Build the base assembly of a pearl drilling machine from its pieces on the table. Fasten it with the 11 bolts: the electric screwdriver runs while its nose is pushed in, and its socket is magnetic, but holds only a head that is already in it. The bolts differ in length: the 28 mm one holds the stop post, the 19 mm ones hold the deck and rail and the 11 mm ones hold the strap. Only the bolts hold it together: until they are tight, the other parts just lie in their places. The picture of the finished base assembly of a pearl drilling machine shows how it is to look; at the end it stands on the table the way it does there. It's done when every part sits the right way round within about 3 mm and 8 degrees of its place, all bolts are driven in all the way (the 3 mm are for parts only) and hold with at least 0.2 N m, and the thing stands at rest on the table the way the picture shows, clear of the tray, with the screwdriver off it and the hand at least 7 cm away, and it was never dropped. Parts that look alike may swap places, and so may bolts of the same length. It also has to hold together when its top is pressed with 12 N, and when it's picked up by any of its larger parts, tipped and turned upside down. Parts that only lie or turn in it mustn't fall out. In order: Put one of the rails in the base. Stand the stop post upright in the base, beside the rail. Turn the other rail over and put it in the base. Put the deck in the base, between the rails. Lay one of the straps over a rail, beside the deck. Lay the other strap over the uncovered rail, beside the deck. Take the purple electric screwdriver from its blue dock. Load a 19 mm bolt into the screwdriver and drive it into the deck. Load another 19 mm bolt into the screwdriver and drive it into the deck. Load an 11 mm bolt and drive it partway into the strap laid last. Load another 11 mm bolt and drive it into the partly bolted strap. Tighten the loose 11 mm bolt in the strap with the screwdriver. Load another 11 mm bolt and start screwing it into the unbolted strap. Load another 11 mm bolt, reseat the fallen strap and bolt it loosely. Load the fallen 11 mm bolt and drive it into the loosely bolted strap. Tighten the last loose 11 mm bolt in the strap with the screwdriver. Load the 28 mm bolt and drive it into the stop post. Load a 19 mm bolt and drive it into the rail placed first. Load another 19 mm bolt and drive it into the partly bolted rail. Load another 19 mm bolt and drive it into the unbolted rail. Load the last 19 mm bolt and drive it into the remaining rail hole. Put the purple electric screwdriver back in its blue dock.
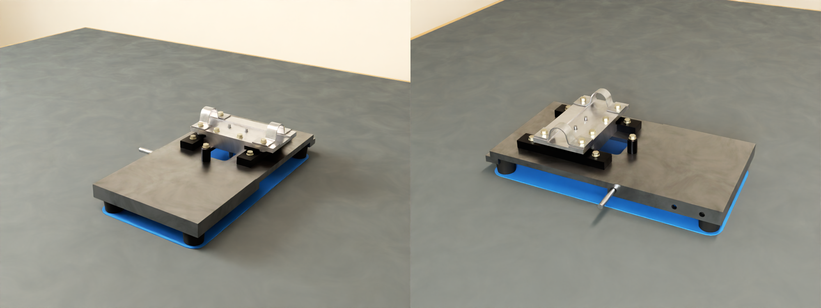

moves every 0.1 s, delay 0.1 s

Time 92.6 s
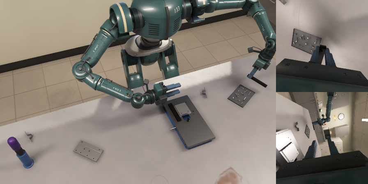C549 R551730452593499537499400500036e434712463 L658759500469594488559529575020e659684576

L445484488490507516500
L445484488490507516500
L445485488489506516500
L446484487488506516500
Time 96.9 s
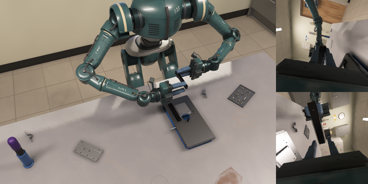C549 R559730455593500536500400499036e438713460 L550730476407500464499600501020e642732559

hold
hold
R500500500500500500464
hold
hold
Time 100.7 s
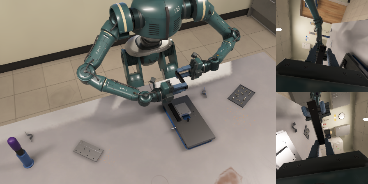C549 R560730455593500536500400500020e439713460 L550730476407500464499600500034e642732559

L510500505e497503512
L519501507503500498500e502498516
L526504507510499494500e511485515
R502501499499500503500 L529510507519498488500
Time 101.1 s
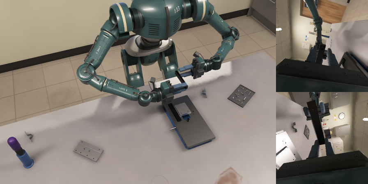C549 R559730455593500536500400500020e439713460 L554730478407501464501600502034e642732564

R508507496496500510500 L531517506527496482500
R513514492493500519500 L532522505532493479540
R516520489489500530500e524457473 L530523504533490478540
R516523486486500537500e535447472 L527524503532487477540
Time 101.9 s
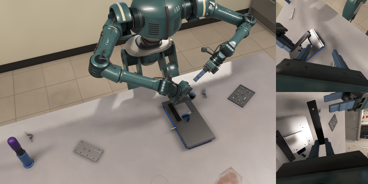C549 R570744447566570527565428526020e462683445 L579748482440576476535552578076e655708557

R507521483485501540500 L528526501521477473500
R504521488486501534500 L526526501518478473500
R502518493490501525500 L520523501514481477500
R501515497494501516500 L514521501510485482500
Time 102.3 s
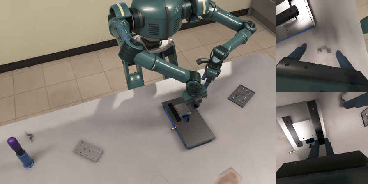C549 R573754440515599506592483536020e497668448 L591759482481598492518511598098e652710542

R500513500498500508500 L508517501505491489500
R500510500 L503512501502496495500
R500506501 L500507501
hold
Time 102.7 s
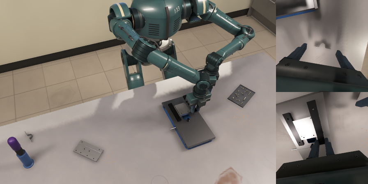C549 R573760439500600500593500536020e507671451 L596766483499600500504500600098e649712536

hold
hold
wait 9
R500501499
R501502499500500501500
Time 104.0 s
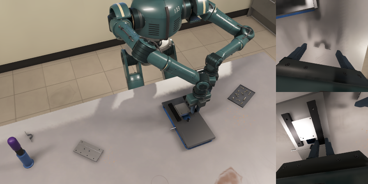C549 R573760439501600500593499536020e507671451 L595767483499600500504500600098e648713536

R502503499
R502504499
R501505498499500500500
R501505499
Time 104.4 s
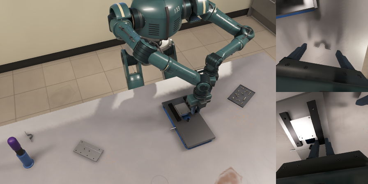C549 R573762439500600500593500536020e508673452 L595767483499600500504500600098e649713536

R500504501
R499504502
R498504503
R498504502
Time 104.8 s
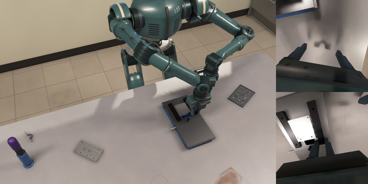C549 R574764439500600499593501536020e509674452 L595767483499600500504500600098e649713536

R499503502
R499503502
R500503502
R499504501
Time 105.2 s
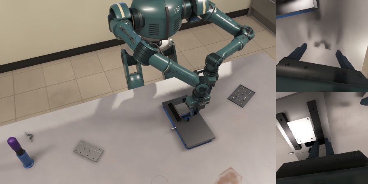C549 R573766439500600499593500536020e508674452 L595767483499600500504500600098e649713536

R499504501
R499505502
R500500500
hold
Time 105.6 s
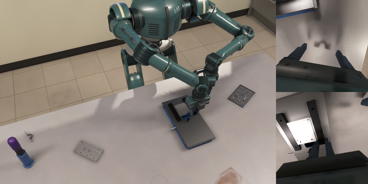C549 R573766440500600499593500536020e508675452 L595767483500600500504500600098e649713536

hold
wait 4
R499501501
R499501502
R499502502
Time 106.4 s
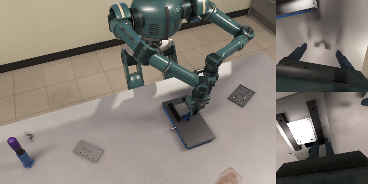C549 R573766440500600499593500536020e508675452 L595767483499600500504500600098e649713536

hold
hold
hold
R500501500
R500500499
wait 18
R501500500
hold
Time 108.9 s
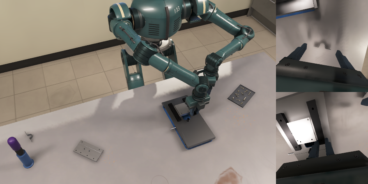C549 R573766440500600499593500536020e508675452 L595767483499600500504500600098e649713536

R501500500
R501501500
R501502500
R500504500
R500500500
hold
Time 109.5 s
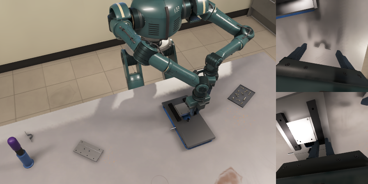C549 R573766440500600499593500536020e509675452 L595767483500600500504500600098e648713536

hold
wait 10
R500500500500500500515
R500500500500500501508
hold
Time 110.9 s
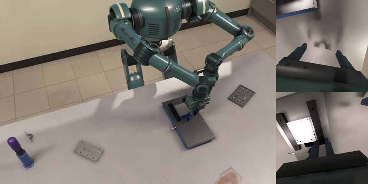C549 R573766440500600499593500536024e509675452 L595767483499600500504500600098e649713536

R500501500501500500500
hold
R500500500
hold
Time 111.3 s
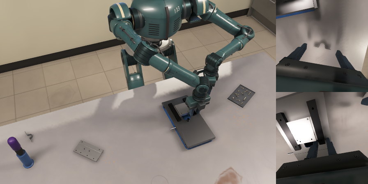C549 R573766439499600500593501536028e509675452 L595767483499600500504500600098e649713536

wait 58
R500500500500500500472
hold
hold
hold
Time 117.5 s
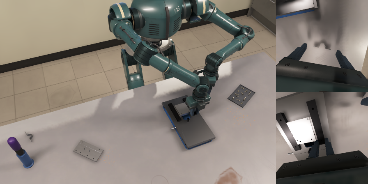C549 R573766440499600500593501536020e509675452 L595767483499600500504500600098e649713536

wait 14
R500499500
R500498500
R500496500
R500495500
hold
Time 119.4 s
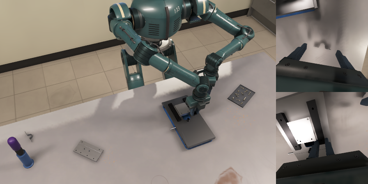C549 R573766440499600499593501536020e509675452 L595767483499600500504500600098e649713536

R501498498500500500500
R501499496
R502500496499500500500
R501500497
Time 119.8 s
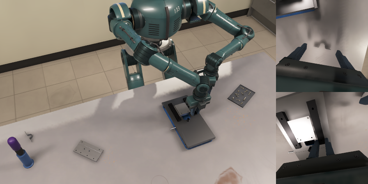C549 R573765439500600499593501536020e509674452 L595767483499600500504500600098e649713536

R500501499
R499502500
R500502501
R500502501
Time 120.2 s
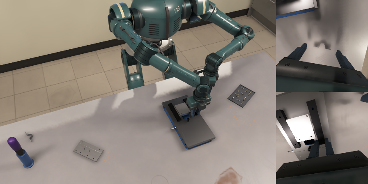C549 R574765438500600498593501536020e509675452 L595767483499600500504500600098e649713536

R500502502
R499503502
R499503502
R499504502
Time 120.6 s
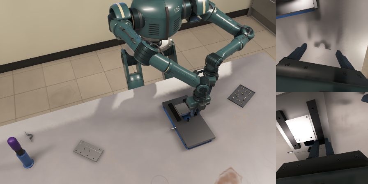C549 R574766438500600498594501535020e509675452 L595767483499600500504500600098e649713536

R499505503
R500499500
hold
R500500500500500500500
hold
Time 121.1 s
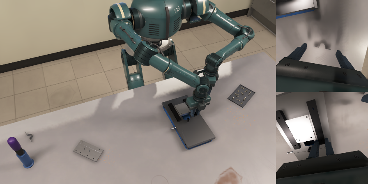C549 R574766438500600498593501536020e509675452 L595767483499600500504500600098e648713536

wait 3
R500500501
hold
R499501501
hold
R500500500
R500499499
hold
R500499499
hold
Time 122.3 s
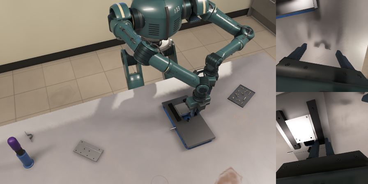C549 R573766438500600498594501535020e509675452 L595767483499600500504500600098e649713536

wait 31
R500499499500500500514
R500499499500500500508
hold
hold
hold
hold
hold
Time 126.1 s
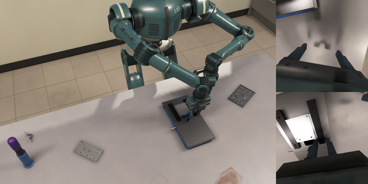C549 R573766438500600498594501535028e509675452 L595767483499600500504500600098e649713536

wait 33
R500499500
R500494500
R498487499500499500500
R489481496500498500500
R477479492500497500500
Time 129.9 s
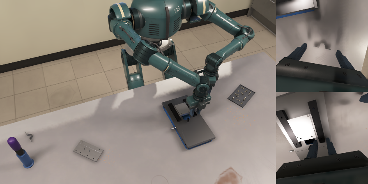C549 R573763438500600498593501536028e508673452 L595767483499600500504500600098e648713536

R464482488500495500500
R455486484501493500540
R450490483501493501540
R450493484500492501540
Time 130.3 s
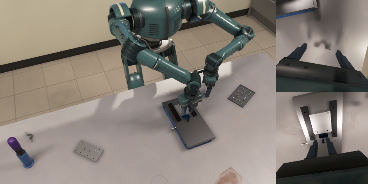C549 R559755433500600498591500543033e493666448 L595767483499600500504500600098e649713536

R449496484500492500540
R448497482501492500540e449504498
R448497482501491501538
R448497483501491501500
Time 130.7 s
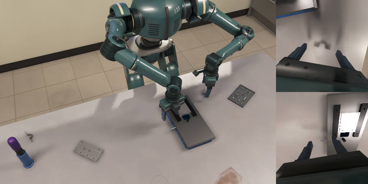C549 R537753425501600498585500553069e472664446 L595767483499600500504500600098e649713536

R449497483500491500500e453509506
R449500483500491500500
R448502482500491501500
R448503482501491501500
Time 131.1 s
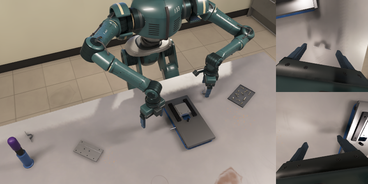C549 R514752418501600499576500564098e452667449 L595767483499600500504500600098e649713536

R449503482501491500500e464515514
R448504483500491500500
R447504483500492500500
R448504483500491501500
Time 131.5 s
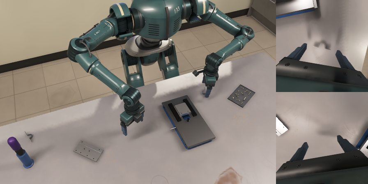C549 R492753410501600499567500574098e436672455 L595767483499600500504500600098e649713536

R449505483500491501500
R450506483500492500500
R449508483500492500500
R449510483500492500500
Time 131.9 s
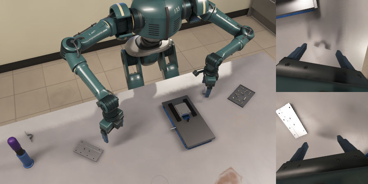C549 R469755402501600500557500582098e427676461 L595767483499600500504500600098e649713536

R450512484500492500500e495505503
R453513486500493501500
R461516488500494501500
R470518490500495500500
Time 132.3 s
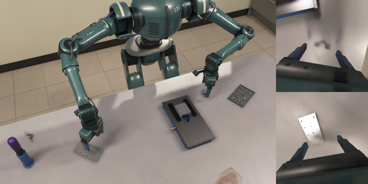C549 R447760396501600500547499588098e425679462 L595767483499600500504500600098e648712536

R481516493
R491513497
R498507499
R500502499
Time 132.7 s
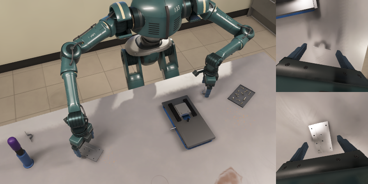C549 R438767393501600500543499590098e426683461 L595767483499600500504500600098e648712536

hold
hold
hold
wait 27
R500501500500499500484
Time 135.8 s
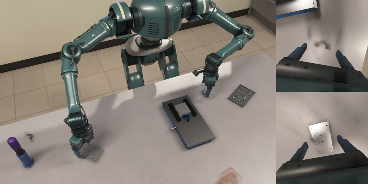C549 R438768393501600500543499590098e427683461 L595767483499600500504500600098e648712536

R501508501
R502515501500500500500
R502516500500501500500
R500513500
